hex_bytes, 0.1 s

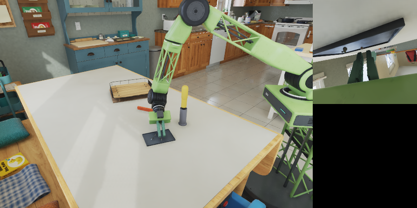R 26 578 746, 10 50 -86, 99 0 12, 11. Base. Camera 600, 0 47 89, 100 1 0

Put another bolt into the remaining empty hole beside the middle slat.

8237FE814800800800E72800800800
